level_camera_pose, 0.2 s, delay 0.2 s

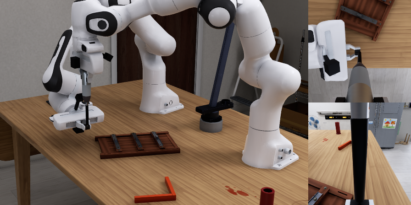R -248 665 1747, 56 17 -81, -83 0 -57, 1. L -241 470 1738, 1 100 1, 56 0 -83, 32. Camera 774, 0 31 95, 100 -2 0
R438666687556517419417500443001 L440617685501600501556500417032

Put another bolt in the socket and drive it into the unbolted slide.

R438666687556517419417500444000 L440617685502600501556500417000
